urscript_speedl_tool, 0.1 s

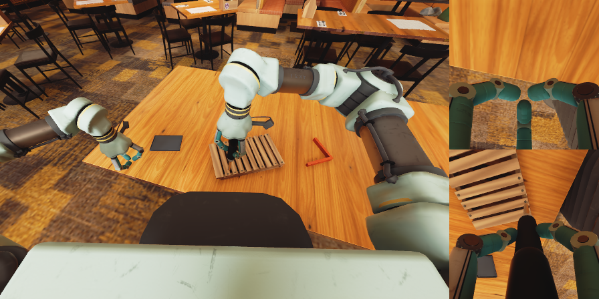R 21 391 289, -6 100 0, -52 -3 -86, 21, tips 0 -17 146, 23 11 146, -12 7 145. L -371 513 313, 0 100 0, 89 0 45, 11, tips 0 14 132, 12 -7 132, -12 -7 132. Base. Camera 602, 0 81 58, 100 0 0

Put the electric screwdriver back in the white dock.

speedl(in_tool([-0.003, 0.003, 0.000, 0.00, 0.00, 0.00]), a=5) # right
rq_move(244) # right
set_thumb([0.000, 0.000, 0.000]) # right
set_index([0.000, 0.000, 0.000]) # right
set_middle([0.000, 0.000, 0.000]) # right
speedl(in_tool([0.000, 0.000, 0.000, 0.00, 0.00, 0.00]), a=5) # left
rq_move(235) # left
set_thumb([0.000, 0.000, 0.000]) # left
set_index([0.000, 0.000, 0.000]) # left
set_middle([0.000, 0.000, 0.000]) # left
set_base([0.000, 0.000, 0.00])
